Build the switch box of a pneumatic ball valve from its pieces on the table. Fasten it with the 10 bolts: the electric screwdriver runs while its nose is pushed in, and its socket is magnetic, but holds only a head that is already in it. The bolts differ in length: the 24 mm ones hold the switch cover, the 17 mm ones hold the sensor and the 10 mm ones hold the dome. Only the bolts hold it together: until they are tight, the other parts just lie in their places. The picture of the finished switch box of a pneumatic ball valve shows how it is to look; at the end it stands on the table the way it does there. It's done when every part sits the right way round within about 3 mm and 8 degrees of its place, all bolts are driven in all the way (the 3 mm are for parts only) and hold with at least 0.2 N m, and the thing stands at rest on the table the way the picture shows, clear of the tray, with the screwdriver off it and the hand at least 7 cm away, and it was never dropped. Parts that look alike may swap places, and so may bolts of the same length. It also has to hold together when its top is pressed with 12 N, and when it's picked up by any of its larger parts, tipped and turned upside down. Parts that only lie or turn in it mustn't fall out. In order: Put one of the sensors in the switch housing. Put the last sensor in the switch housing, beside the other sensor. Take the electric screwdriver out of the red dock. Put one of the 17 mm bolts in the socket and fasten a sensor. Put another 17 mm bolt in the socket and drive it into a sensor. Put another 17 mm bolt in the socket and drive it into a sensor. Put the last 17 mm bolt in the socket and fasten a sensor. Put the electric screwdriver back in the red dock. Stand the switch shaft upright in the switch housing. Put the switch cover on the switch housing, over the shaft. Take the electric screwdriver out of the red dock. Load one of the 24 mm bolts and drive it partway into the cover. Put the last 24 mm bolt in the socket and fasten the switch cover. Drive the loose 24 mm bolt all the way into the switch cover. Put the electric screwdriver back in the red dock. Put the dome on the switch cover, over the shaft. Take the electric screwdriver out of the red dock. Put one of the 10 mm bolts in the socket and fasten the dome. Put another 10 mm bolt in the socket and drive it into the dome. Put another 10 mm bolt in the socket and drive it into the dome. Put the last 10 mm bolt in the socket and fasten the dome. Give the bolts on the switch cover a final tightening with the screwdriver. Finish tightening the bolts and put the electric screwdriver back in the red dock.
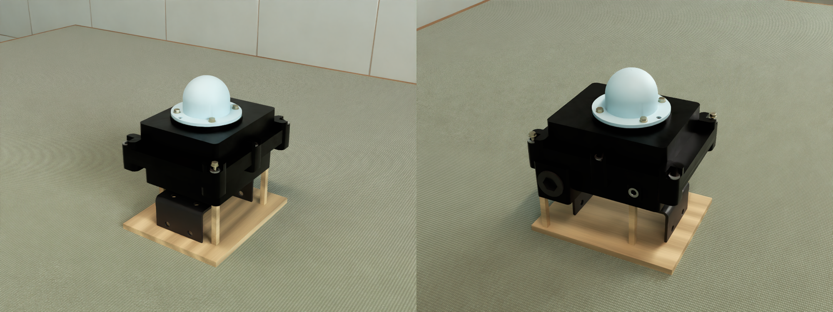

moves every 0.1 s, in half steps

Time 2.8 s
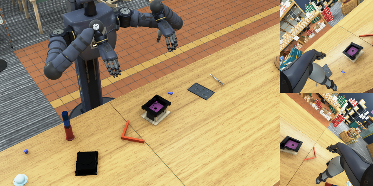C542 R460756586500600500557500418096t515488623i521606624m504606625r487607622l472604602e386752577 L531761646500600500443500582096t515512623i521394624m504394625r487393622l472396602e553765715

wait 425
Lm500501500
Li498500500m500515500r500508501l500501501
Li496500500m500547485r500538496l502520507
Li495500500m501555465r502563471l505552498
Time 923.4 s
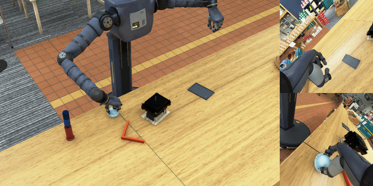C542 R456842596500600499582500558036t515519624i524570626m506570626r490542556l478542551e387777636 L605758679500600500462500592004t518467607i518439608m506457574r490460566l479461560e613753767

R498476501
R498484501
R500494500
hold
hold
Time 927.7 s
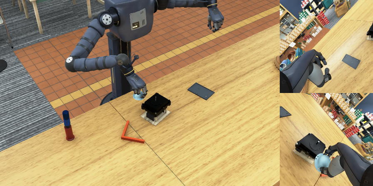C542 R496807593499600499577500436036t515519624i524570626m506570625r490543556l478542551e402781626 L605758679500600500462500592004t518467607i518439608m506457574r490460566l479461560e613753767

R543480497498536501500
R544484499498536501500
R546486498500536500500i500494499
R550488498500536500500
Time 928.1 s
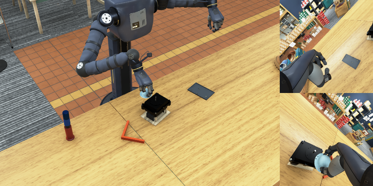C542 R506803593499600499557500418036t515519624i524570626m506570625r490543556l478542551e418786622 L605758679500600500462500592004t518467607i518439608m506457574r490460566l479461560e613753767

R552496498498536501500
R549506497498534501500
R539518499498528501500
R529526500500520500500
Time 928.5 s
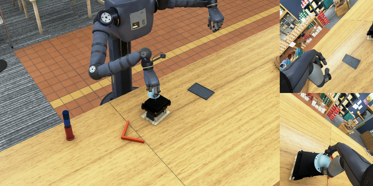C542 R516804592498600499534499406036t515519624i524570626m506570625r490543556l478542551e435790620 L605758679500600500462500592004t518467607i518439608m506457574r490460566l479461560e613753767

R513532500500512500500
R503536501t502512498
R499536503
R499530503
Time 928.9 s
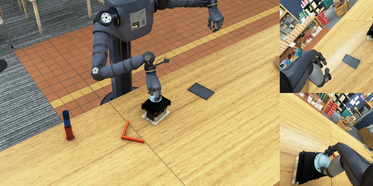C542 R518811592498600499529499404036t515519624i524570626m506570625r490543556l478542551e436793622 L605758679500600500462500592004t518467607i518439608m506457574r490460566l479461560e613753767

R498518501t501512498
R500506500
hold
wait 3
Rt500512498
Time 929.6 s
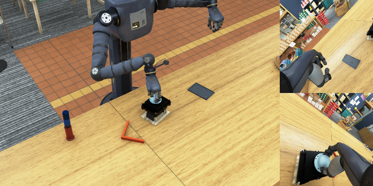C542 R518814592498600499529499404036t515519624i524570626m506570625r490543556l478542551e436794623 L605758679500600500462500592004t518467607i518439608m506457574r490460566l479461560e613753767

hold
hold
hold
Rt501512498
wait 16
Ri499494498
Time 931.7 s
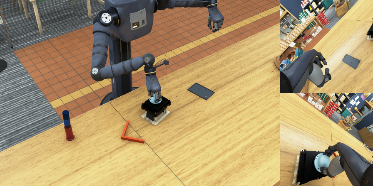C542 R518814592498600499529499404036t515519624i524570626m506570625r490543556l478542551e436794623 L605758679500600500462500592004t518467607i518439608m506457574r490460566l479461560e613753767

hold
hold
hold
R502506499501500497500
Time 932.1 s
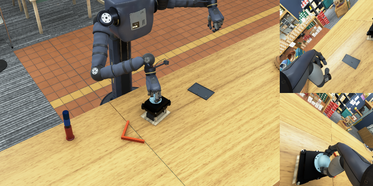C542 R518814592498600499529499404036t515519624i524570625m506570625r490543556l478542551e436794623 L605758679500600500462500592004t518467607i518439608m506457574r490460566l479461560e613753767

R504512498500498496500e491500500
R502514499
R500510500i499494499
R501506502
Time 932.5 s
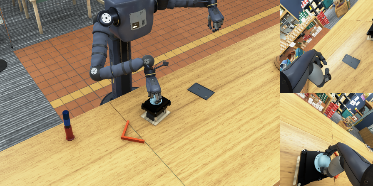C542 R518816592500600499530499405036t515519624i524570625m506570625r490543556l478542551e434794623 L605758679500600500462500592004t518467607i518439608m506457574r490460566l479461560e613753767

hold
Rt501513498
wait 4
R502502499502500499500
hold
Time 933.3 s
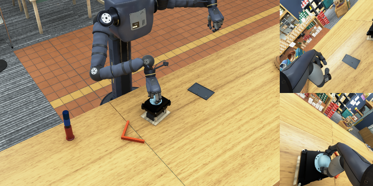C542 R518816592500600499530499405034t515520624i524569625m506569625r490543556l478542551e434794623 L605758679500600500462500592004t518467607i518439608m506457574r490460566l479461560e613753767

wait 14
Rt501511498
R500504500t501505500i500498500m500498500
Rt500499500i500501500m500501500
Rt500497500i500505500m500504500r500500501l500500501
Rt500493500i500510500m500509500r500499503l501499503
R499500498t501485500i500517500m500516500r500498506l501498505
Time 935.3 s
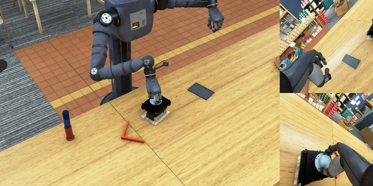C542 R519817592500600499530499405042t514517624i524573625m506574625r490543557l478542552e434794624 L605758679500600500462500592004t518467607i518439608m506457574r490460566l479461560e613753767

Rt501487500i500513500r500497507l501498506
Rt501494500r500498506l500499505
Rt500501500r500499504l500499503
R501488502l500499502
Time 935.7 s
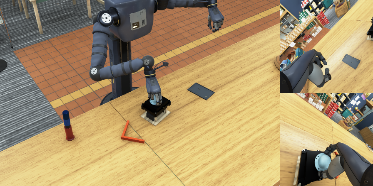C542 R518817592500600499530499405066t515506625i524586625m506586625r490540564l479540558e434794624 L605758679500600500462500592004t518467607i518439608m506457574r490460566l479461560e613753767

R501476502
R503466501r500500501
R500462500
R499462498
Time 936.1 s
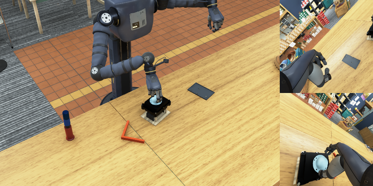C542 R519810592501600499530499405064t515507625i524586625m506586625r490540566l479539559e436792622 L605758679500600500462500592004t518467607i518439608m506457574r490460566l479461560e613753767

R499466498
R499476498
hold
hold
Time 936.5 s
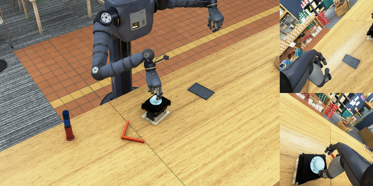C542 R519805592500600499530499405064t515507625i524586625m506586625r490540566l479539559e437791621 L605758679500600500462500592004t518467607i518439608m506457574r490460566l479461560e613753767

hold
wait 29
Rt513508501i499499498r500500501
Rt541530494i499496493m500499496r499502508l499501503
Rt554554478i499494486m499500493r498509521l496505512
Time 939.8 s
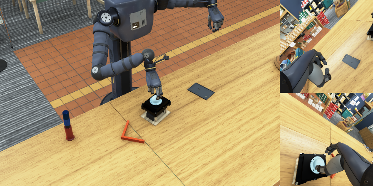C542 R518806592500600499530499405046t543523624i523582621m506585623r490540571l479539561e437791621 L605758679500600500462500592004t518467607i518439608m506457574r490460566l479461560e613753767

Rt538571460i500497485m499499488r497525533l493514524
Rt511562459i500498488m499501492r497535530l491524526
R500498500t495539472i500502494m500500495r498529518l492522517
Rt497514489i500501497m500499497l494514508
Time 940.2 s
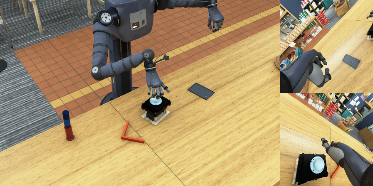C542 R519805592500600499530499405000t568593580i523580606m505585613r487575605l470563589e437791621 L605758679500600500462500592004t518467607i518439608m506457574r490460566l479461560e613753767

Rt495505498r500506501l497508503
Rl499504502
hold
hold
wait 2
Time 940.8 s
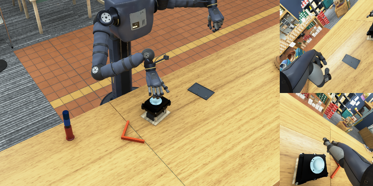C542 R519805592500600499530499405000t564595580i523581605m505584611r487578605l468568591e437791621 L605758679500600500462500592004t518467607i518439608m506457574r490460566l479461560e613753767

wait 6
R498498501 L499502498
R493486499498500496500 L497516493500506500500t500498499i500503499m500500499l500500499
R482470495498502490500 L494536487501512502500t500495497i501506497m500500497r500500497l500500497
R462454489497504484500 L490556478500520504500t500492496i501508496
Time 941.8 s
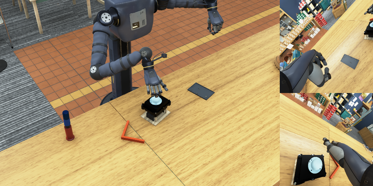C542 R516801591505600498529497404000t564595580i523581605m505584611r487578605l468568591e435790620 L604763677499600501468499595000t518464605i519444606m506457572r490460564l479461558e613754767

R443444483496504478500 L488570470500528504500t500500501i500499501m500500501r500500501l500500501
R426444475494504474500 L485576469500532504500r500500502l500500502
R415450469493506472500e390478521 L485576469501534506500
R410454469494506469500 L485574472501536506500r500500501
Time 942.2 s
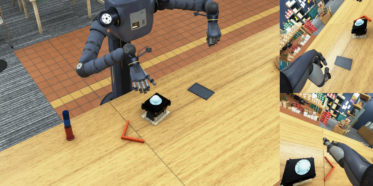C542 R500789585525597493524487404000t564595580i523581605m505584611r487578605l468568591e416787623 L601780670495600502492497600000t518465607i518441608m506457574r490460566l479461559e612762766

R410458469494506469500 L485570474499534507500
R417470473493506472500e381460552 L488564479498530505500
R424480476493506472500 L492556484500528504500
R430482478494504474500e417482563 L493552486500528504500
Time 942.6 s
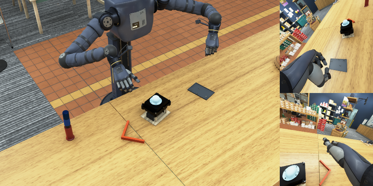C542 R483782579545588487516478404000t564595580i523581605m505584611r487578605l468568591e390779634 L598793666492600504516498599001t518465607i518441608m506457574r490460566l479461559e611768763

R428482474494504474500 L493554481500526504500
R424482470496506473500 L493554477500526504500
R416486467495508471500 L493558477500530504500
R409490468494508468500 L493564477500534504500
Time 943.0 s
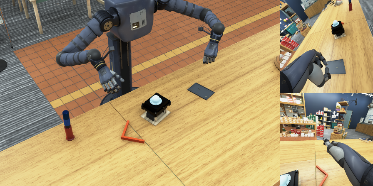C542 R467778572562576482507472404000t564595580i523581605m505584611r487578605l468568591e382787649 L597806661489599506537499593001t518465607i518441608m506457574r490460566l479461559e609774758

R406496469493508466500 L493570477501534506500
R405500467493508466500 L493572475501534506500
R406504465493508466500 L491574476500536504500
R407508462493506466500 L488576479500536504500
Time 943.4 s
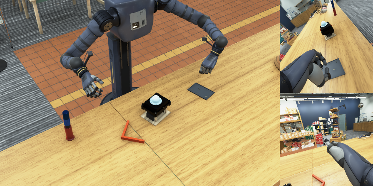C542 R447777565579556474493467406000t564595580i523581605m505584611r487578605l468568591e383799663 L595822656486599510561500580001t518465607i518441608m506457574r490460566l479461559e605781747

R408512464493506466500 L485578478500534504500e478520444
R407514467492508464500 L487578477500534504500
R403516468490508465500 L490578478500534504500
R403518468493508466500 L491580482500530504500
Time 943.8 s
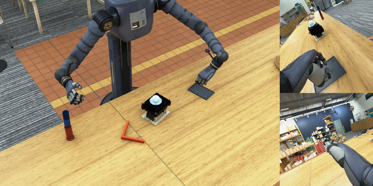C542 R426780557589532467479464409000t564595580i523581605m505584611r487578605l468568591e390807667 L592839651485598514579503562001t518465607i518441608m506457574r490460566l479461559e599786733

R405524467494506468500 L495568489499522503500
R407530467494506468500 L498550496
R411536467492506469500 L502530499500504500500
R417542469492506469500
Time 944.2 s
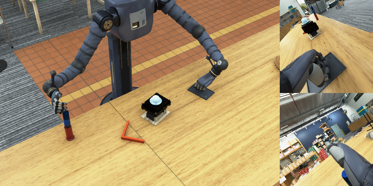C542 R406786549592507462466466412000t564595580i523581605m505584611r487578605l468568591e398810661 L592849651485598515583504555001t518465607i518441608m506457574r490460566l479461559e594789725

R423556468494506469500
R431572471496506473500
R455574479495506476500
R483566488495506480500
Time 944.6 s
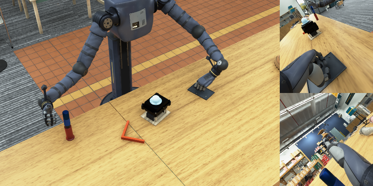C542 R393800544590486458456471415000t564595580i523581605m505584611r487578605l468568591e404808650 L592849650485598515583504555001t518465607i518441608m506457574r490460566l479461559e594788725

R513544498498504487500
R534518506
R540504510
R536504512
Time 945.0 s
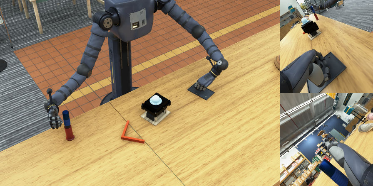C542 R400804545589483458454472416000t564595580i523581605m505584611r487578605l468568591e409811651 L592849651485598515583504555001t518465607i518441608m506457574r490460566l479461559e594788725

R523504507
R508502503
hold
hold
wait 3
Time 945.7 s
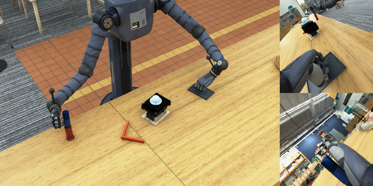C542 R402804545589483458454472416000t564595580i523581605m505584611r487578605l468568591e411813653 L592849650485598515583504555001t518465607i518441608m506457574r490460566l479461559e594788725

hold
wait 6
R511500504
R523500511
R529504515501498502500
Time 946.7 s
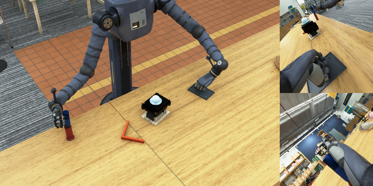C542 R405804547589484458455472415000t564595580i523581605m505584611r487578605l468568591e413815654 L592849650485598515583504555001t518465607i518441608m506457574r490460566l479461559e594788725

R532504516
R524504518
R513506518
R506506517
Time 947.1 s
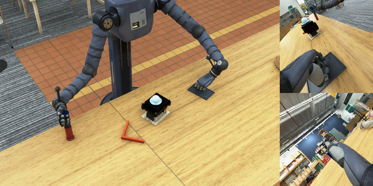C542 R409805551589484458455472415000t564595580i523581605m505584611r487578605l468568591e416818659 L592849650485598515583504555001t518465607i518441608m506457574r490460566l479461559e594788725

R503504516e498508519
R502502513
hold
hold
R500500500i500493497m500492497r500492497
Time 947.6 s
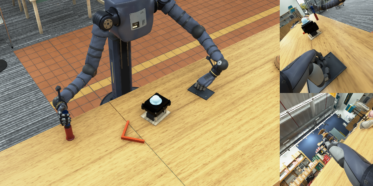C542 R410806553590484458456472415000t564595580i523581605m505584611r487578605l468569592e415819662 L592849650485598515583504555001t518465607i518441608m506457574r490460566l479461559e594789725

Ri499487493m500486492r501486492
Ri499487493m500486492r501487492
Ri500504502m500488491r501489491
Rm500489490r500490490
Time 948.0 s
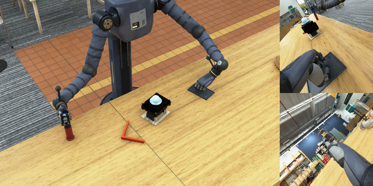C542 R410806552590484459456472415000t564595580i522572601m505568602r488563596l468569591e415819661 L592849650485598515583504555001t518465607i518441608m506457574r490460566l479461559e594789725

Rm500490489r500491490
Ri500499499r500499499l500498498
Ri500495496m500498498r500498498l501495495 L500500500
Rt498501499i500494496m500498498r500498498l501495496
